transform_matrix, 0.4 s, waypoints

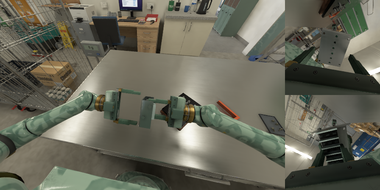R 391 18 188, 0 100 -1, -70 -1 -71, 47. L 382 74 183, 0 -100 0, 70 0 71, 110. Base. Head 10 50. Camera 187 13 505, 63 11 -77, 17 -98 0
right matrix: 0.713 -0.701 0.004 0.391 -0.012 -0.006 1.000 0.018 -0.701 -0.713 -0.012 0.188; gripper: 0.047
left matrix: 0.710 0.704 0.001 0.382 0.003 -0.001 -1.000 0.074 -0.704 0.710 -0.003 0.183; gripper: 0.110
base: 0.000 0.000 0.000
head: 0.174 0.871

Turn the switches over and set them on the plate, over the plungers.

right matrix: 0.712 -0.702 0.004 0.391 -0.007 -0.001 1.000 0.018 -0.702 -0.712 -0.006 0.189; gripper: 0.037
left matrix: 0.710 0.704 0.000 0.383 0.002 -0.001 -1.000 0.090 -0.704 0.710 -0.002 0.183
